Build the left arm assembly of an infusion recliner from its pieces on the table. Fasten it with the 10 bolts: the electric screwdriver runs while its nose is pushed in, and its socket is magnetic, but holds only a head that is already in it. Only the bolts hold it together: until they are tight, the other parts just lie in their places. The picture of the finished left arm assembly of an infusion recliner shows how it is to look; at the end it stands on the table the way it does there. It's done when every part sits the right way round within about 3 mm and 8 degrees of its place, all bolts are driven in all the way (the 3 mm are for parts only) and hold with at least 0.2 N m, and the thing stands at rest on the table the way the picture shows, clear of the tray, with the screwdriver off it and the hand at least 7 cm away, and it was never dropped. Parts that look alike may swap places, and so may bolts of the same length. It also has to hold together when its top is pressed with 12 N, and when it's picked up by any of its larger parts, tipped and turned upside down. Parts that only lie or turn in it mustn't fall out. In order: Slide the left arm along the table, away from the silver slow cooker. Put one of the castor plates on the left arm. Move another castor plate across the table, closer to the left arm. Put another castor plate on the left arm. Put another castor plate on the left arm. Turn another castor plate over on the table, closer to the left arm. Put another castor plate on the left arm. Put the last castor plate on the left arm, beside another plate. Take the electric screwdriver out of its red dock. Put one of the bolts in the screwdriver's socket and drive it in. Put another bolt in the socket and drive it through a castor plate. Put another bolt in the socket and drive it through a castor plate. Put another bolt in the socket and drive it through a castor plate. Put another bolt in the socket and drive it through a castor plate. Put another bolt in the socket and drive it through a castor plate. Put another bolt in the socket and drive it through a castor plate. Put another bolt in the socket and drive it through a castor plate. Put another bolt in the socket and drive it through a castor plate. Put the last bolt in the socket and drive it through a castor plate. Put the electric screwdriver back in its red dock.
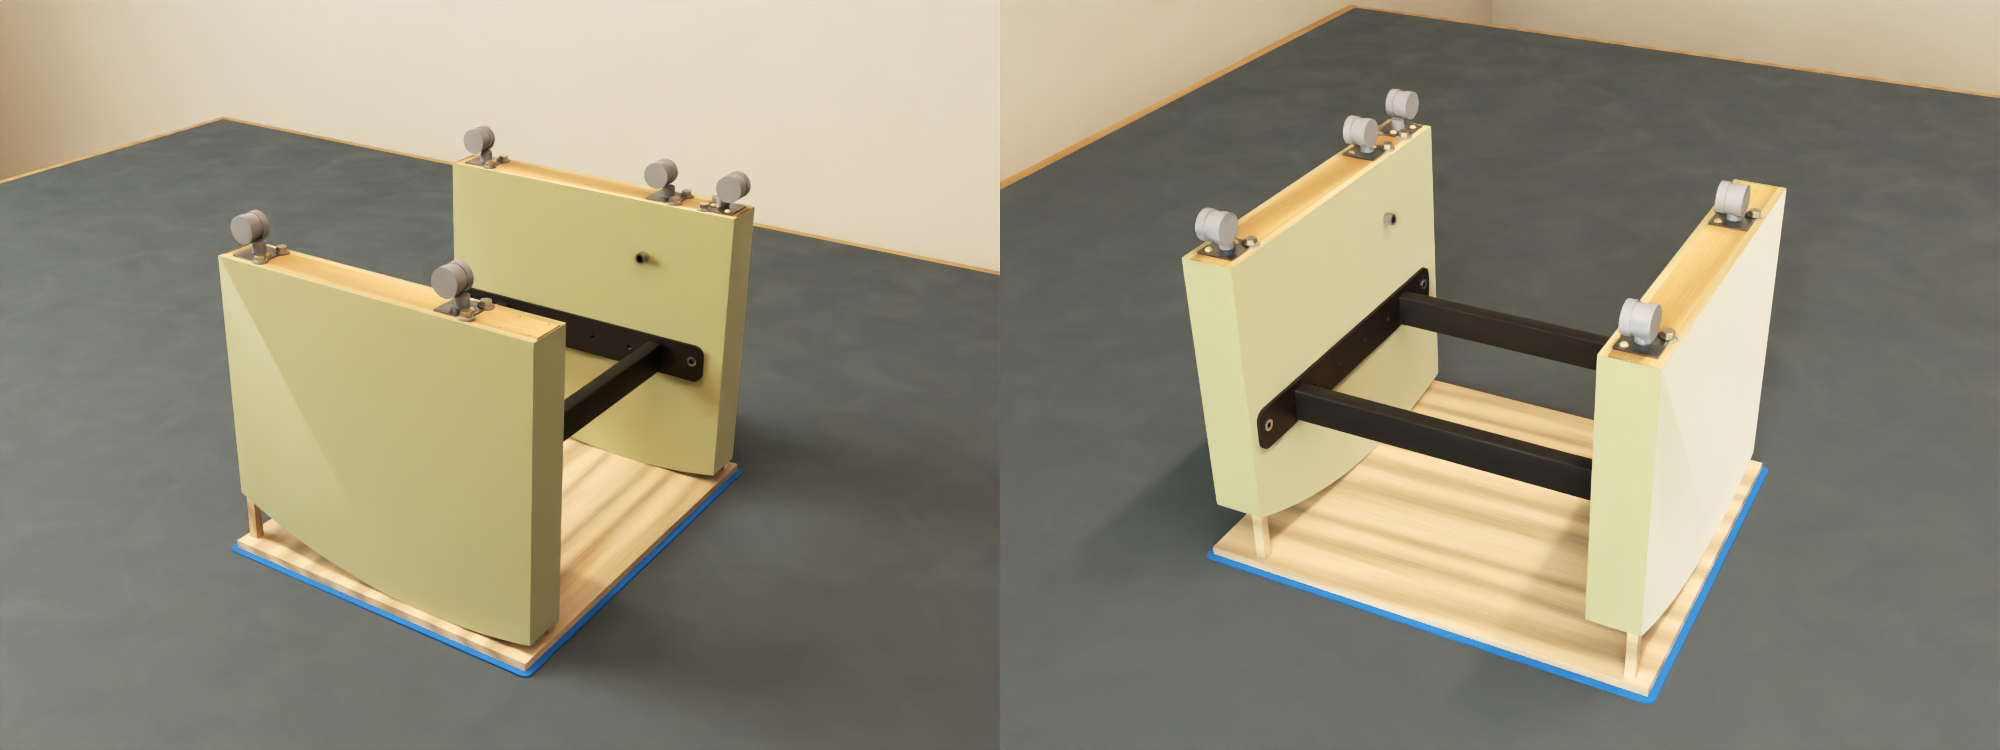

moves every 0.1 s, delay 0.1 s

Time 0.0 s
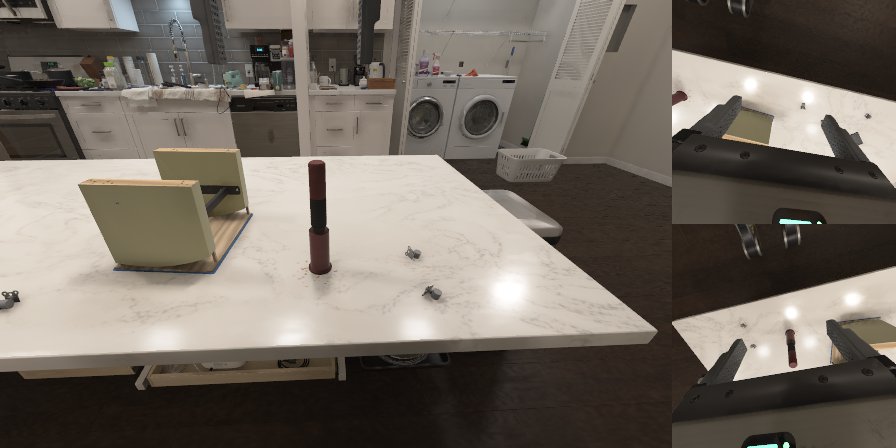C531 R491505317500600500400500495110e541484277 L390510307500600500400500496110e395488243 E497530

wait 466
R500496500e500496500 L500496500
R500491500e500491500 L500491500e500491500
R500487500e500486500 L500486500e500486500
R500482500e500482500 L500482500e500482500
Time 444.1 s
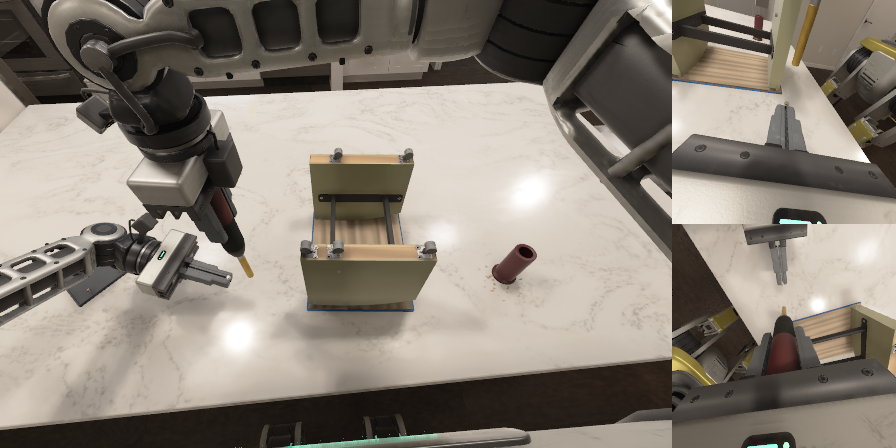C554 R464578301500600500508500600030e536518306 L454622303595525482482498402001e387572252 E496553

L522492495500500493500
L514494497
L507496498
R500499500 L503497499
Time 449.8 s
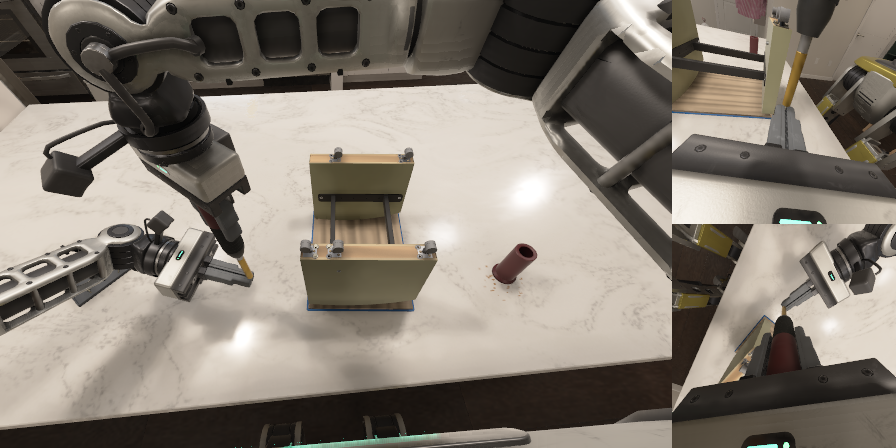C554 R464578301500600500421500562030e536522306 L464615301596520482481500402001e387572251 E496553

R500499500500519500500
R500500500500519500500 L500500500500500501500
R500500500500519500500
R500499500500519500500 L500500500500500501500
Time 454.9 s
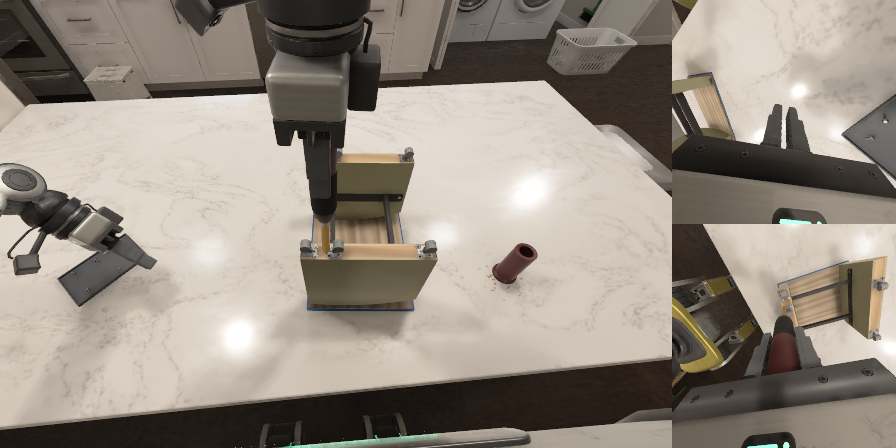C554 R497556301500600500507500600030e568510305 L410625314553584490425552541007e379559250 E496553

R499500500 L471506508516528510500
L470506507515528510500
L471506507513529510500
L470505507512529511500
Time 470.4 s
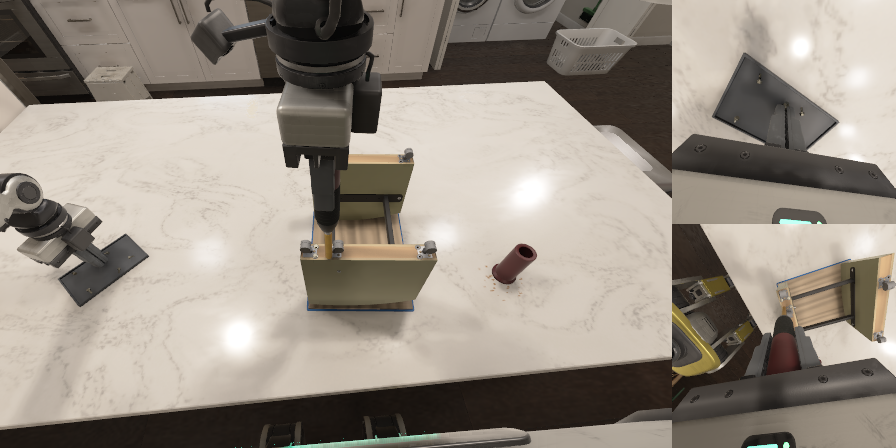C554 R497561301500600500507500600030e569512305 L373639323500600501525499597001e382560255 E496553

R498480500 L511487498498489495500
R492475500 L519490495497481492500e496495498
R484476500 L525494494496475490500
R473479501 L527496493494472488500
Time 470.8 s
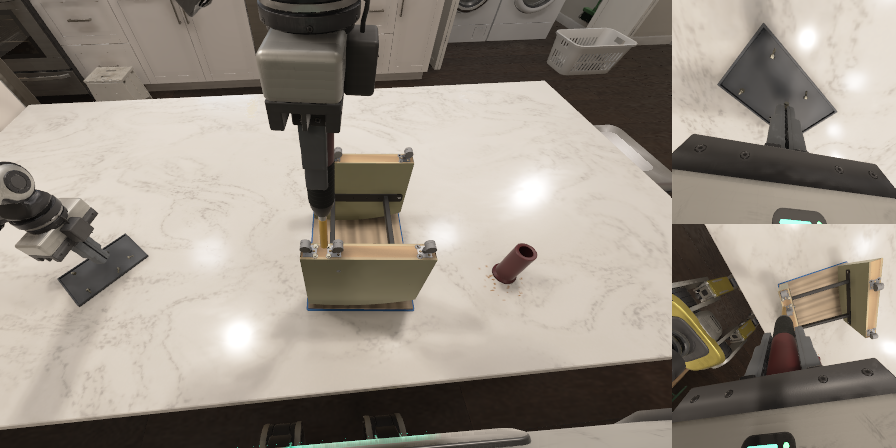C554 R495552301500600500507500600030e567508305 L379634322510600498503501600001e380558255 E496553

R466485501 L528497493492471488500
R465497500 L529497493490471488500
R469510500 L529497493489471488500
R473524501 L529497493488472489500
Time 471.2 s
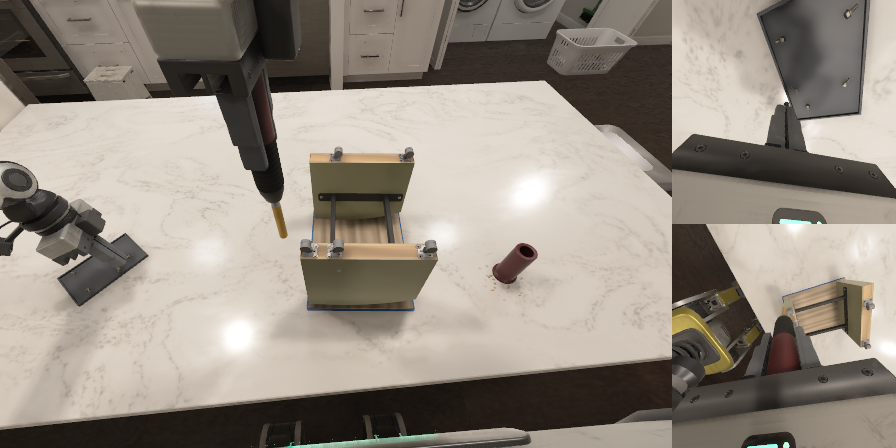C554 R481548301500600499507500600030e554504304 L392632319529595494461517590001e380559253 E496553

R476535501 L529496492486472490500
R477541500 L529496493485473490500
R478541500 L528496493484473490500
R481538500 L529496493483474490500
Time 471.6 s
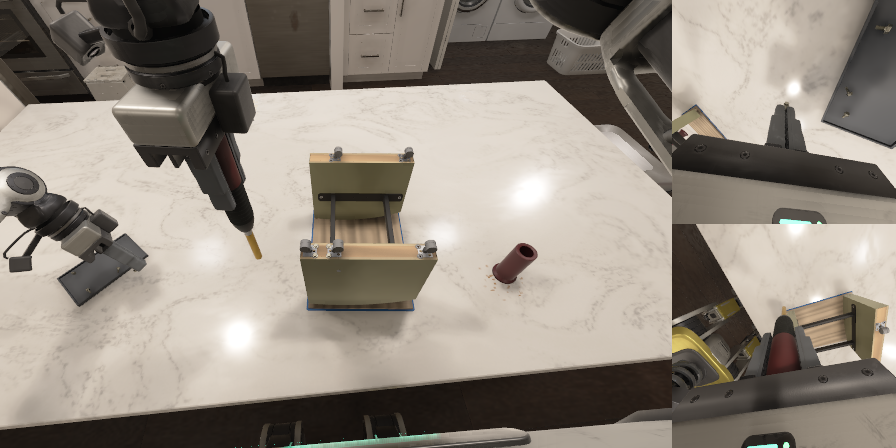C554 R470564301500600500507500600030e543511305 L404630316547588491433542561001e380560252 E496553

R485532500 L529496493481475490500e502502500
R491521500 L528496493480476490500
R495512500 L527495493479477491500
R498506500 L528495492478478491500
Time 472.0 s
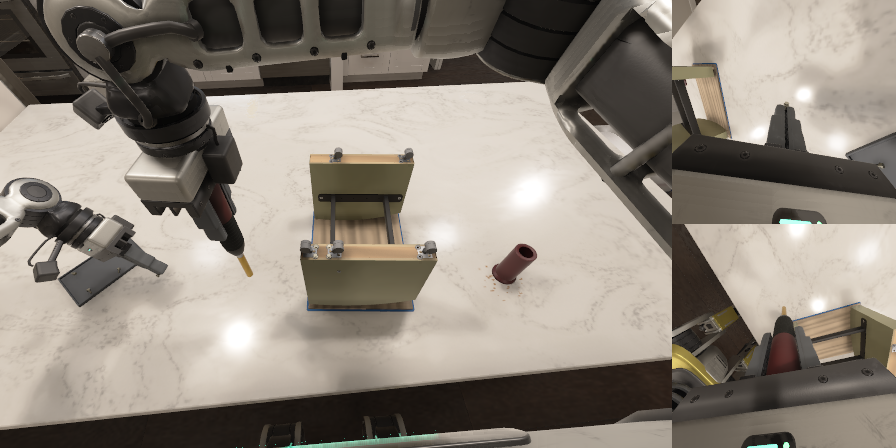C554 R464577301500600500507500600030e537518306 L417629313564576487426565517001e381562251 E496553

L528495493477479491500
L528495493475480491500
R500499499 L528494493474481492500
L527495492474482492500
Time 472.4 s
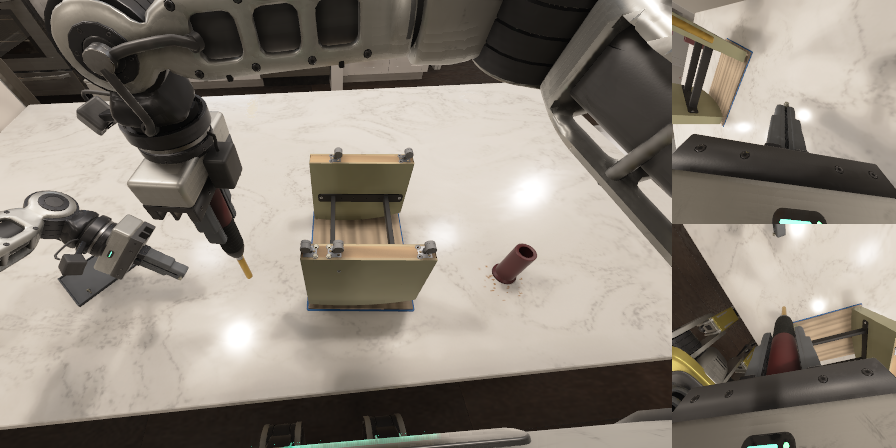C554 R464578301500600500507500600030e536519306 L429626309578561484437571469001e383566251 E496553

L527495493473483492500
L527495493472485492500
L527494493471486492500e504506502
L526494493471488493500
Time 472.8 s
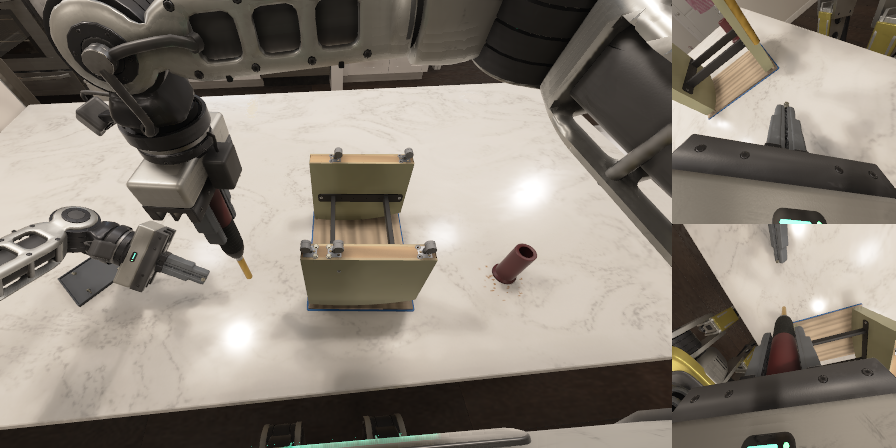C554 R464578301500600500507500600030e536519306 L441624306588544482458555428001e385569251 E496553

L526494494471489493500
L527495493470490493500
L526495493472492493500
L524493495477494495500
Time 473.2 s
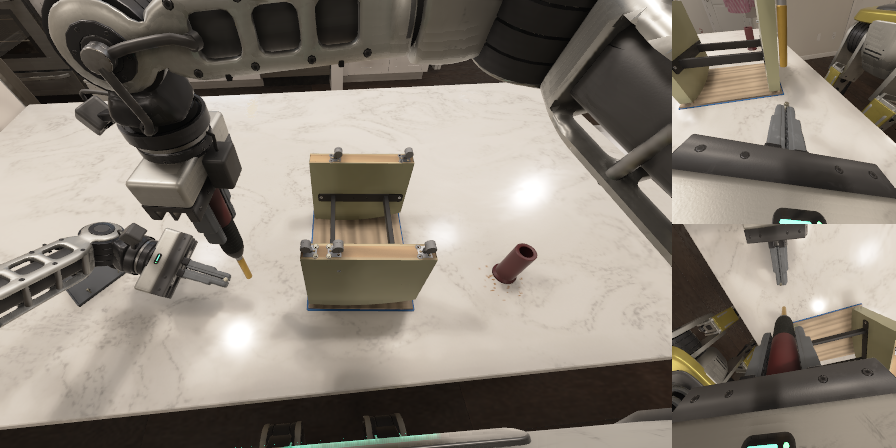C554 R464578301500600500507500600030e536519306 L453621303595525481476520405001e387572251 E496553

L521492496484496496500
L517493496491498498500
L512494497
L507496498499500500500
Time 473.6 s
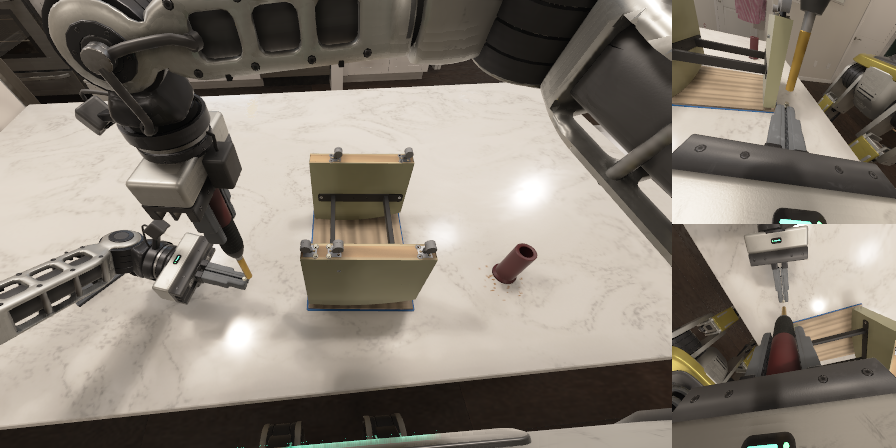C554 R464578301500600500507500600030e536519306 L462618301597517481481500402001e389575251 E496553

L504498499
hold
L501499500
hold
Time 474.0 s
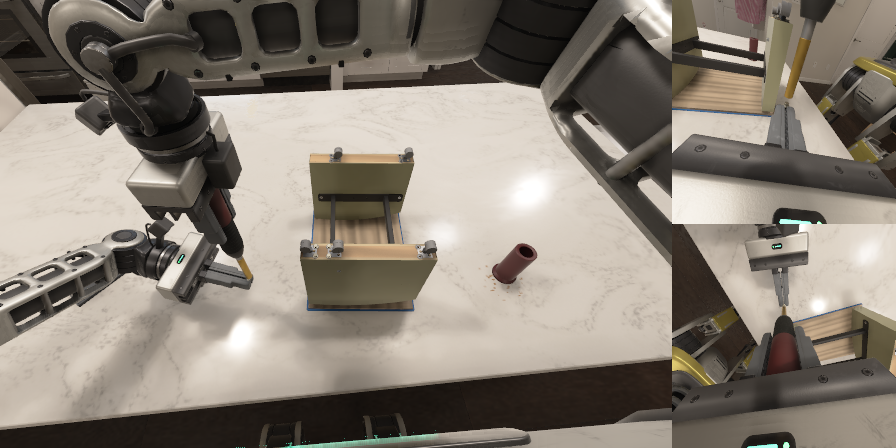C554 R464578301500600500507500600030e536519306 L463617301597517481481500402001e389575251 E496553

hold
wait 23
L501497499
L501495499
L500496500
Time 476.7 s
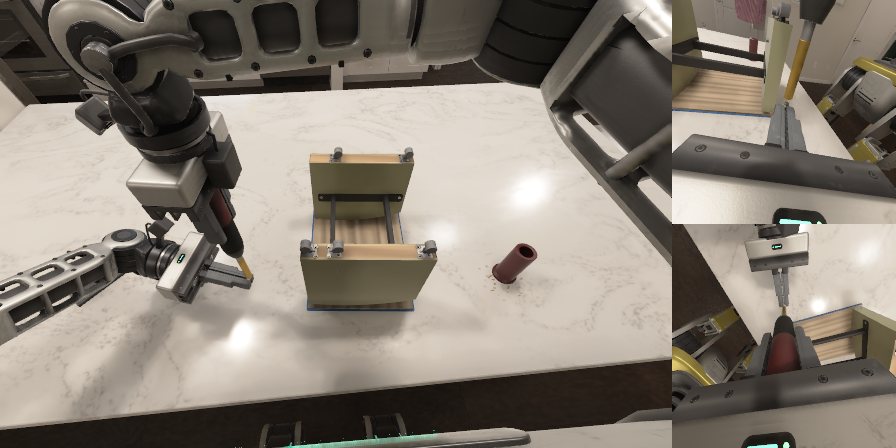C554 R464578301500600500507500600030e536519306 L464617301597517481481500402001e388575251 E496553

L500497501
L501497500
R500500500500497500500 L502498500
R500500500500490500500 L502498500
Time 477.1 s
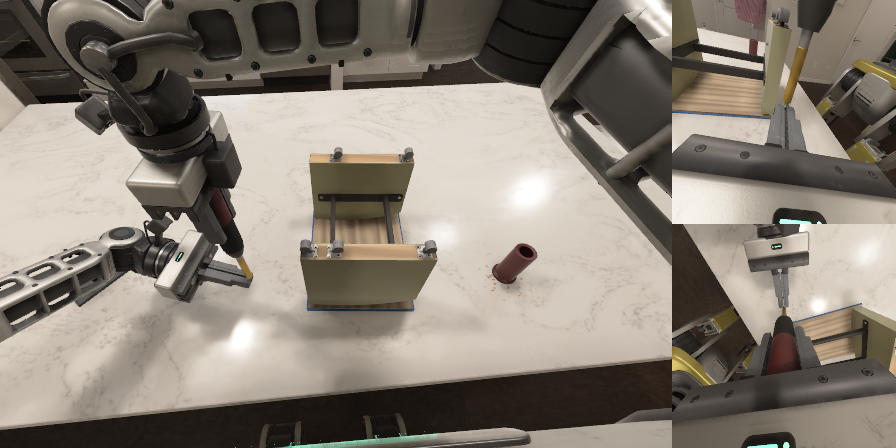C554 R464577301500600500507500600030e536519306 L464615301597517481481500402001e388574251 E496553

R500500500500484500500
R499501499500481500500
R499501499500480500500
R500501500500481500500 L500499500500500499500
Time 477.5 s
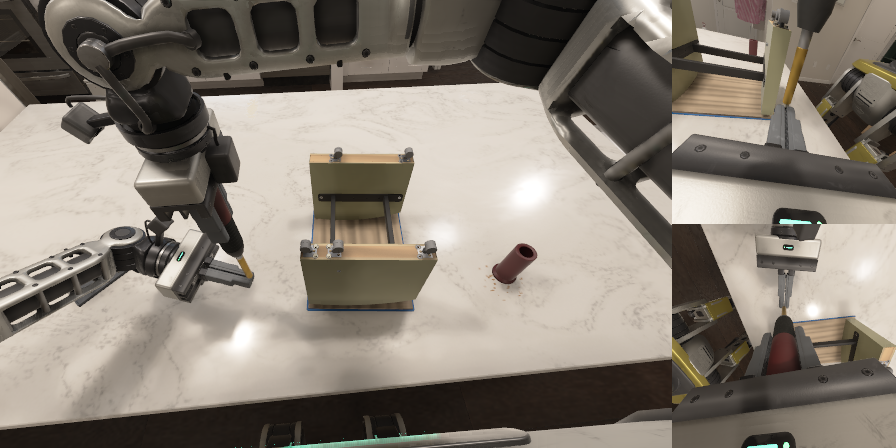C554 R464577301500600500485500599030e536519306 L464615301597517481481500402001e388574251 E496553

R501500500500481500500
R501500500500481500500
R500500500500481500500
R500500500500481500500
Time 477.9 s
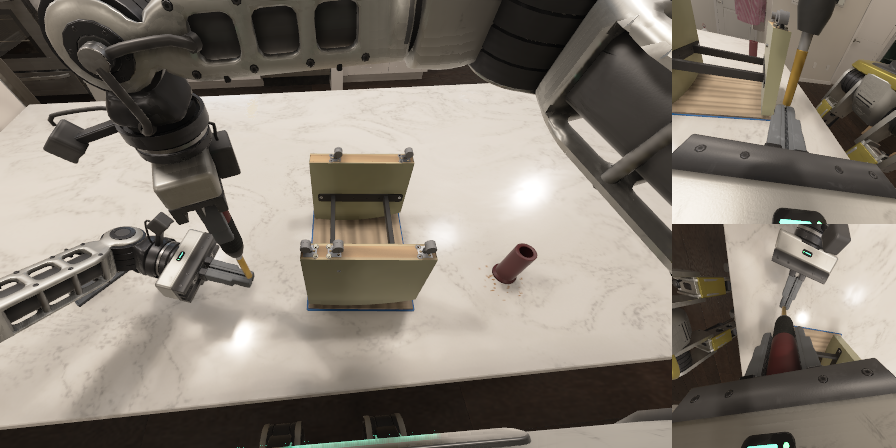C554 R464577301500600500457500590030e536520306 L464615301597516481481500402001e388574251 E496553

R500499500500481500500 L500500499500500501500
R500499500500481500500
R500499500500481500500 L499500500500500501500
R500499500500481500500 L499500500
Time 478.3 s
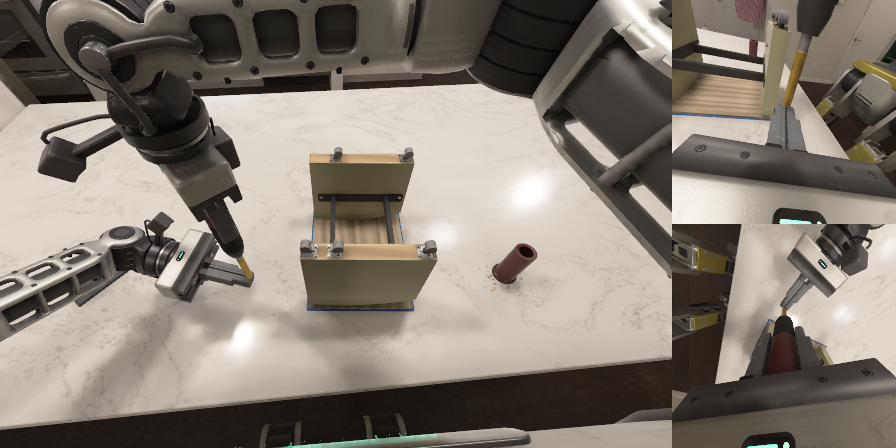C554 R464578301500600500432500574030e536521306 L464615301597517482481500402001e388574251 E496553

R501499500500481500500 L500500500501500501500
R501499500500481500500
R500499500500487500500 L499500500500500501500
R499499500501502500500
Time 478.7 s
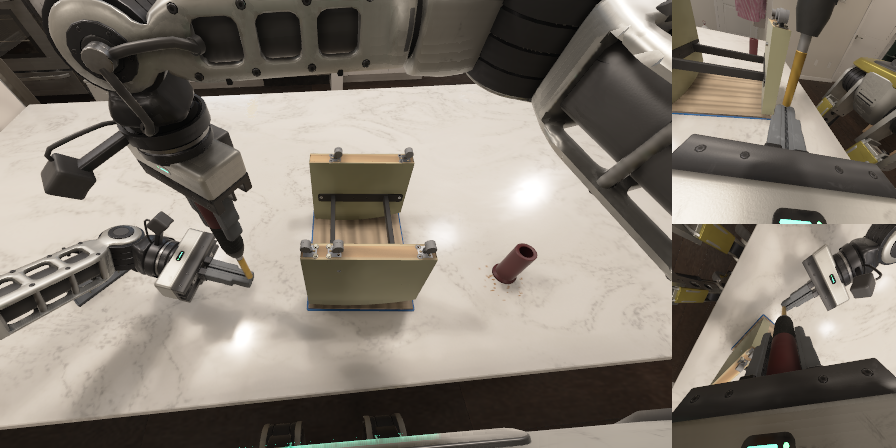C554 R464577301500600500414500551030e536522306 L464615301597519482481500402001e387573251 E496553

R500499500501515499500 L500500499500500501500
R500499500500519499500
R500499500500519500500 L500500500500500501500
R500499500501519500500
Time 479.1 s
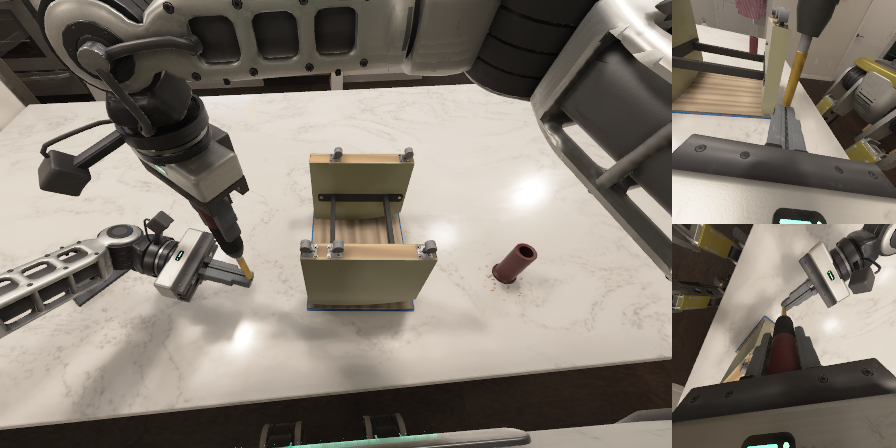C554 R464577301500600500422501562030e536522306 L464615301596520482481500402001e387573250 E496553

R500499500501520500500 L499499500500500501500
R500499500500520500500
R500499501500519500500 L500500500501500501500
R501500501500519500500
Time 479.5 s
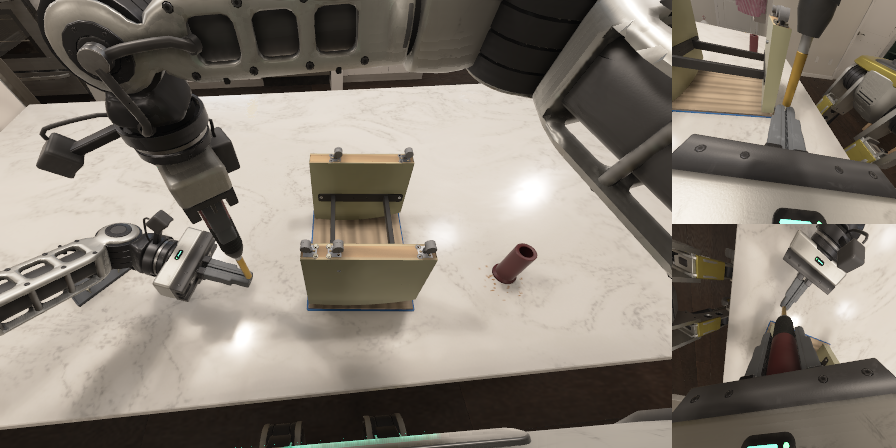C554 R464577301500600500444500583030e536521306 L464615301596521482481500402001e387572250 E496553

R500499500501519500500 L500500500500501501500
R500499500501519499500e499494499 L500499500
R500499500500519499500 L500499500500500501500
R500500500500519500500
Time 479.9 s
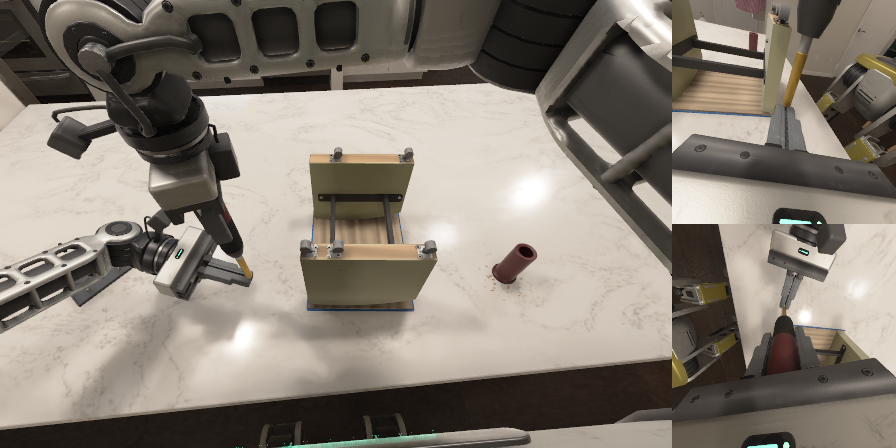C554 R464578301500600500471500596030e536520306 L464615301596523481481500402001e387572251 E496553

R500500500501519500500 L499500499
R501499500500519500500
R501499500500516500500 L500499500500500501500
R501500500501508499500
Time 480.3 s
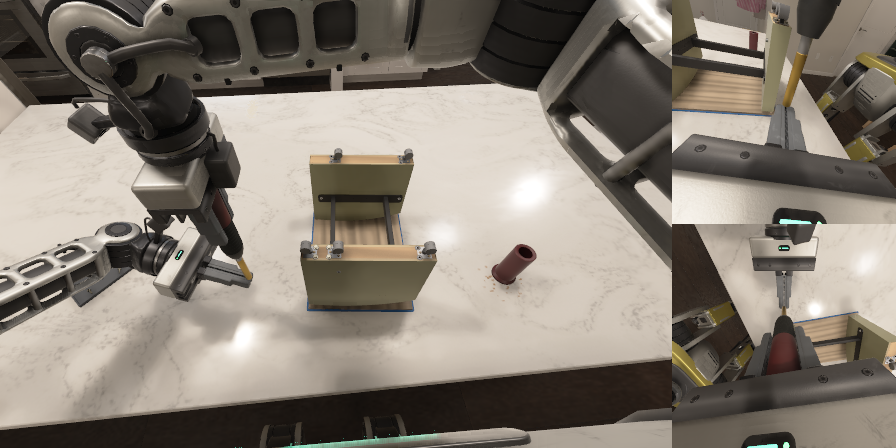C554 R464578301500600500500500600030e536520306 L464615301595523481481500402001e386572251 E496553

R500500500501502499500
hold
hold
hold
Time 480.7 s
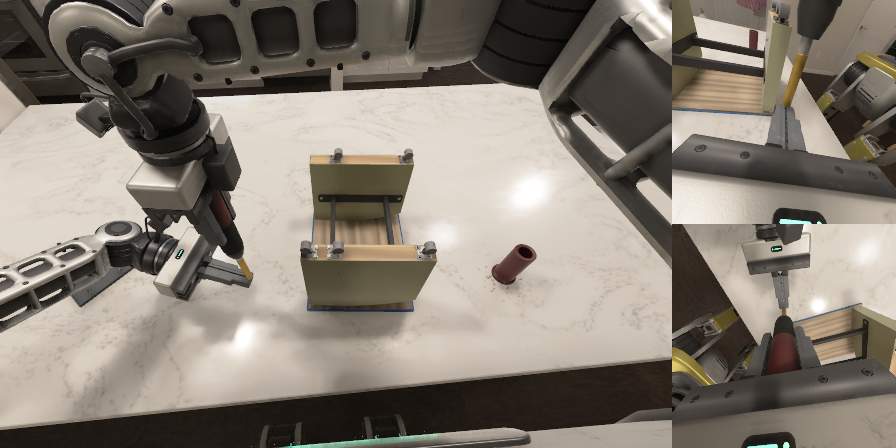C554 R464578301500600500507500600030e536519306 L464615301595525481481500402001e386572251 E496553

hold
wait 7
L499500500500500500514
L499500500500500500511
hold
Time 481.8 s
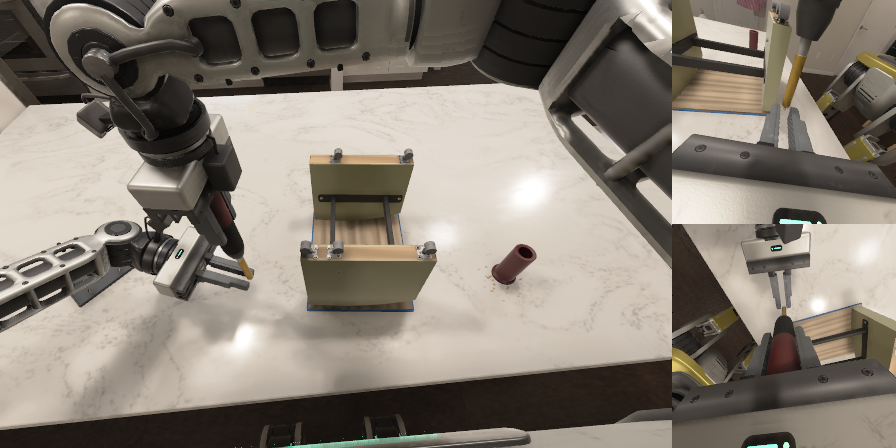C554 R464578301500600500507500600030e536519306 L464615301595524481481500402014e386572251 E496553

hold
L499500500
L496499501
R501496500 L490499502502500500500
R504491500 L483499504506501502500
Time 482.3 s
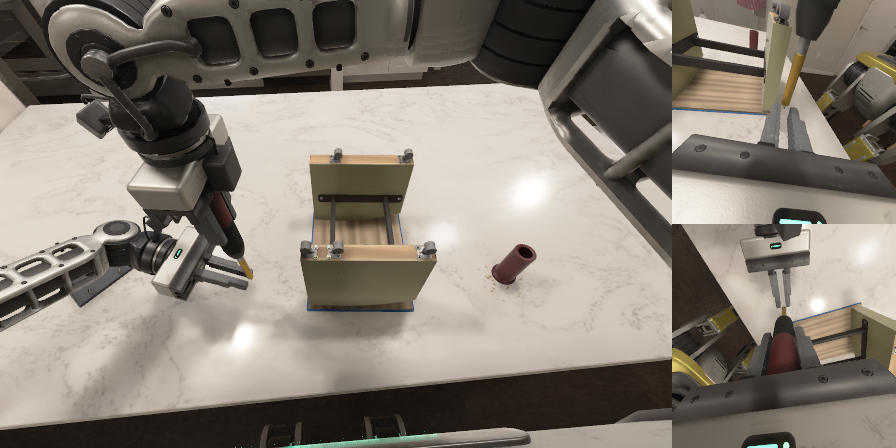C554 R464578301500600500507500600030e535519306 L463615301595524482481500402011e386572251 E496553

R509483500 L478500506511504504500
R514474501 L475503508518506507500
R518467502 L473507509523508509500e493488503
R519462501 L472509510526511510500
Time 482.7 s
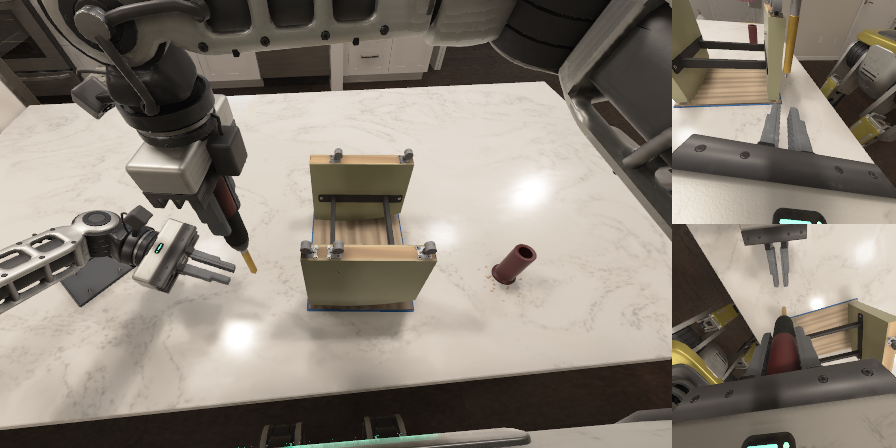C554 R468571301500600501507499600030e540516306 L454616304593533482476515404011e384569250 E496553

R521460501499500500500 L471509511526513511497
R522460501 L471509511526514512505
R525467501500500500500 L471508512526515512514
R530476501 L470508511525517512500
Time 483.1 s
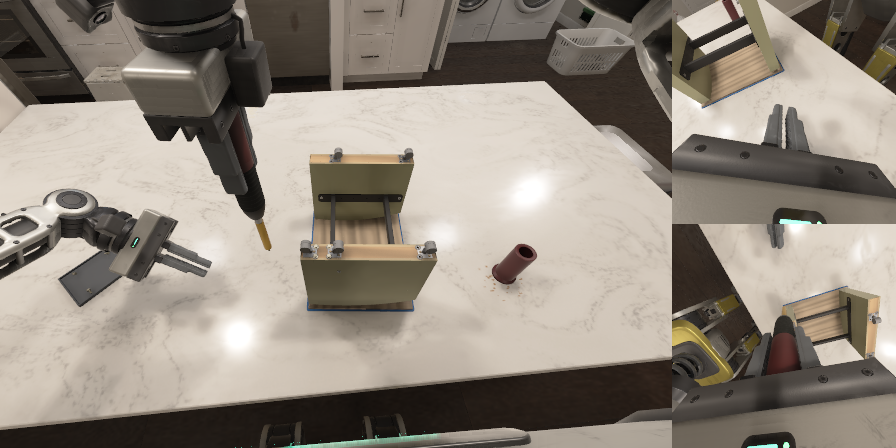C554 R477554302500600500507500600030e548508305 L441619308582555483454545423006e382564251 E496553

R537485502 L470509511523518512487
R542494503e540499496 L470509512522519512500
R544500503 L470508512521521513500
R545502503 L470508511520522513500
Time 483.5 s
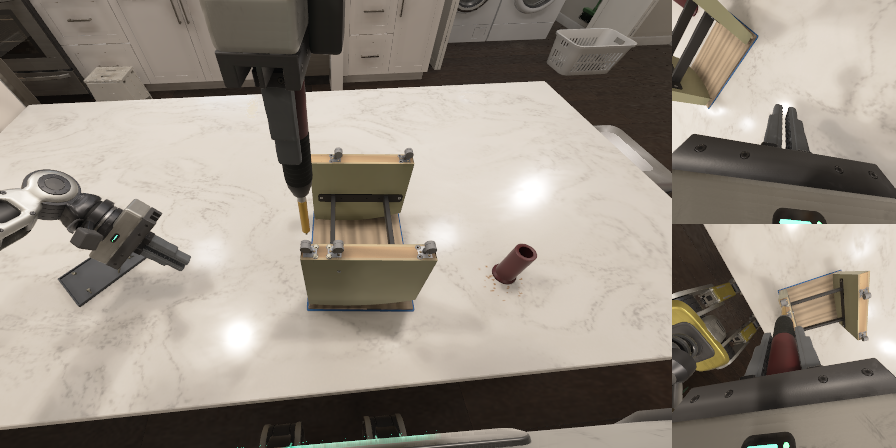C554 R493547303500600500507500600030e564505304 L427623314566574487428556459006e381561253 E496553

R546502502 L471508511518523513500
R545502502 L471508511516524514500e500492506
R544502502 L470507512515524514500
R542503502 L468506511514525514500
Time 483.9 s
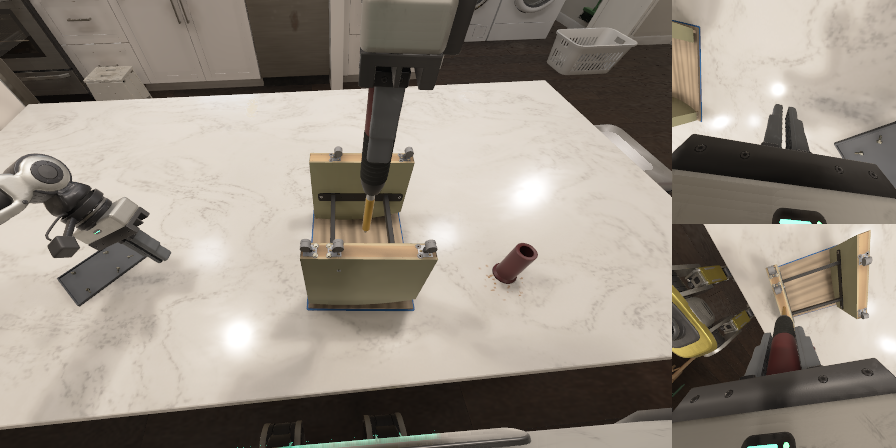C554 R513548304500600500507500600030e583508300 L414626319545589490411545503006e381558255 E496553

R535506502 L469507511512526514500
R526510501 L469507512511527515500
R516514501 L470506512509526515500
R507515501 L471506510507525514500
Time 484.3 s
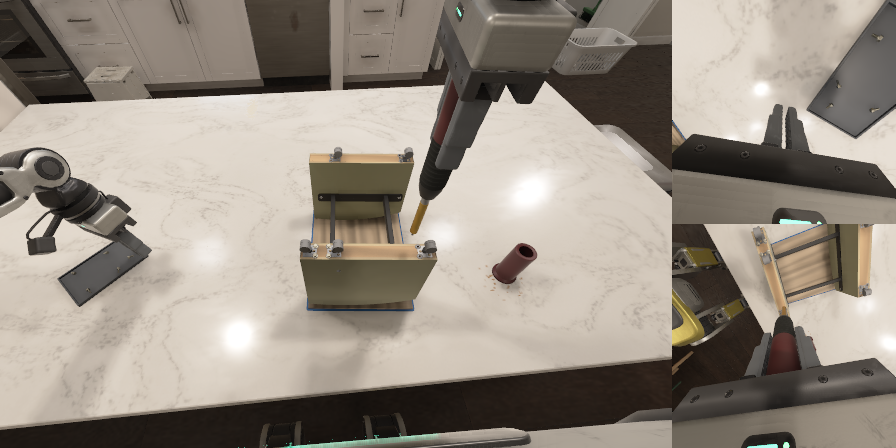C554 R528551305500600500507500600030e597514294 L400629324521598495413521545006e381557257 E496553

R501512500 L476509508505522512500
R500507500 L483511507503516509500
R500503499 L490511504502509506500
Re501497499 L496509502
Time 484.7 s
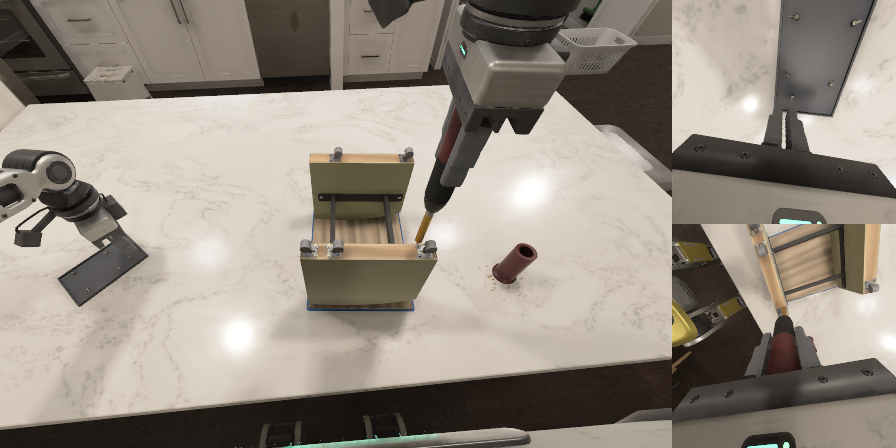C554 R530556305500600500507500600030e600517293 L390633328503600499431502572006e382557259 E496553

L499506500
L500503500500500500500
hold
hold
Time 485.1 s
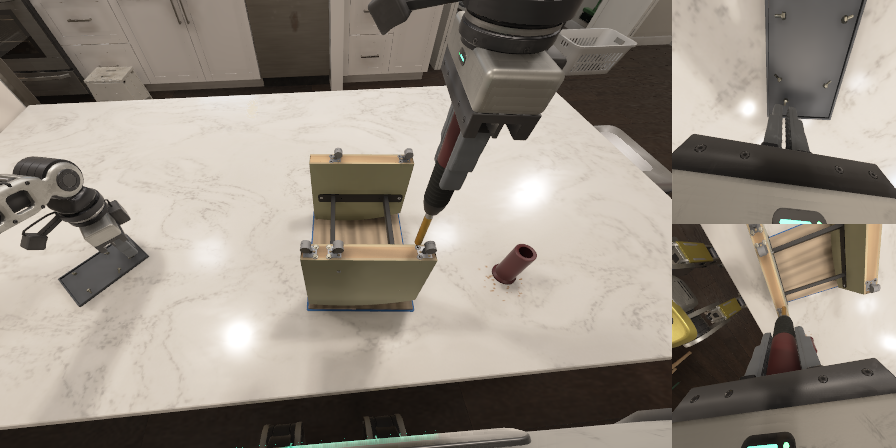C554 R530557305500600500507500600030e600517293 L389636328500600500433500574006e383559260 E496553

hold
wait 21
R500500500 L500501500
R501501500 L500503500
R502501500 L501504500
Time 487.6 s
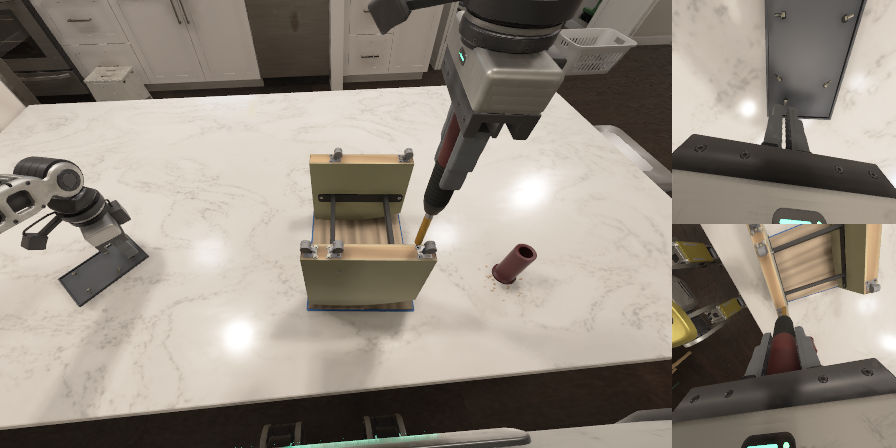C554 R530557305500600500507500600030e600517293 L389636328500600500433500574006e383559260 E496553

R502502500 L501505500
R501502500 L500505500
R500502500 L500505500
R500502499 L500504500
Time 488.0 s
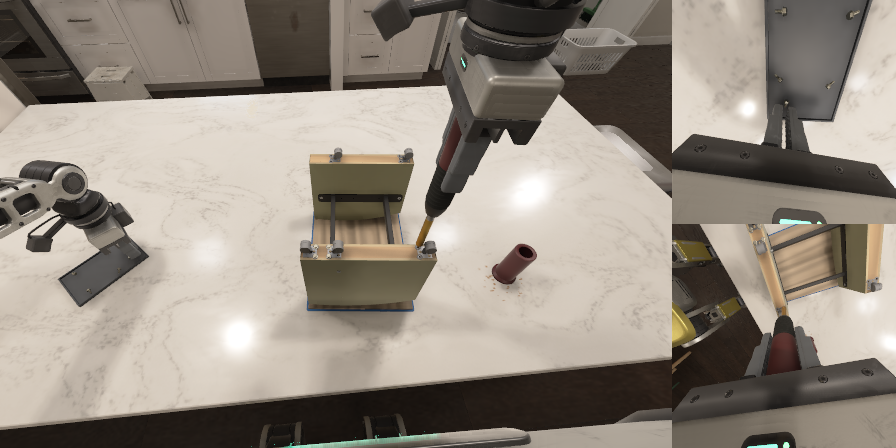C554 R531559305500600500507500600030e601517292 L389638328500600500433500574006e384560260 E496553

R500503499
R500502500 L500502500
R500501500 L500502500
R500501500 L500502500
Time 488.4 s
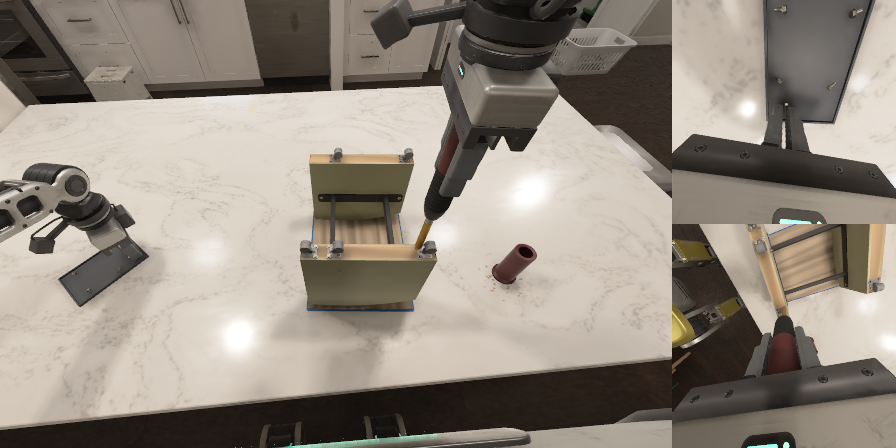C554 R531560305500600500507500600030e601518292 L389640328500600500433500574006e384560261 E496553

hold
L500501500
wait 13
L500501500500500500494
R500503500
R500504500
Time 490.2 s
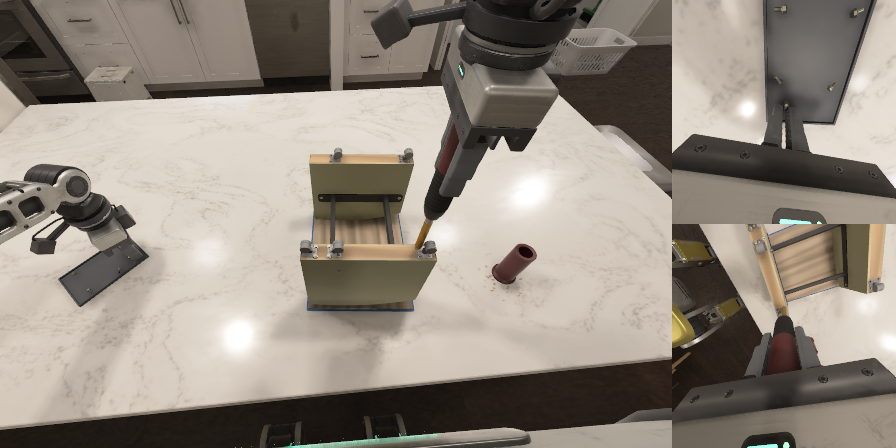C554 R531560305500600500507500600030e601518292 L389640328500600500433500574002e384561261 E496553

R500504500
hold
R500504500
hold
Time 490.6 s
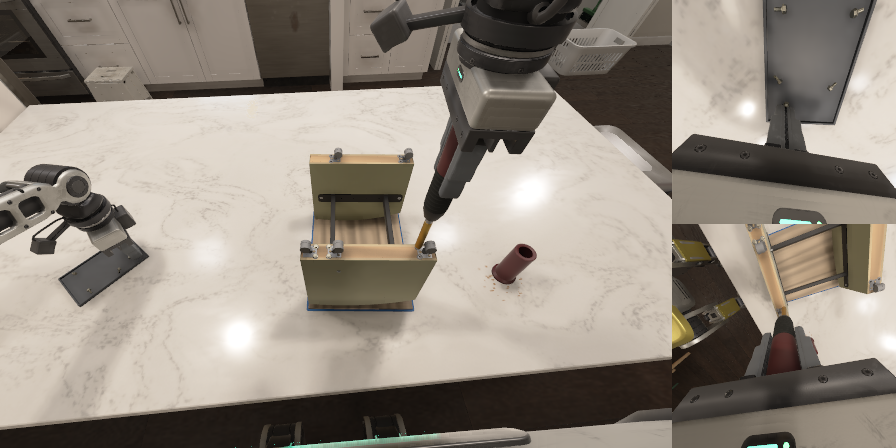C554 R531560305500600500507500600030e601518292 L389640329500600500433500574001e384561261 E496553

hold
hold
R500504500
hold
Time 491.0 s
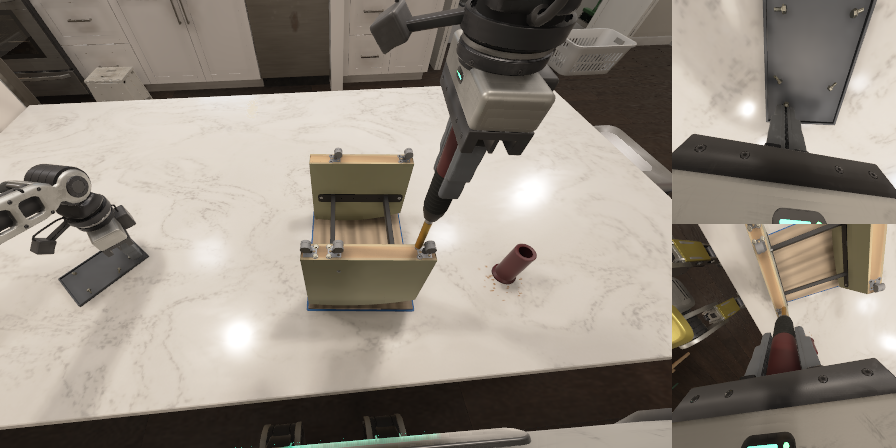C554 R531561305500600500507500600030e601518292 L389640329500600500433500574001e384561261 E496553

hold
R500504501
hold
R500504500
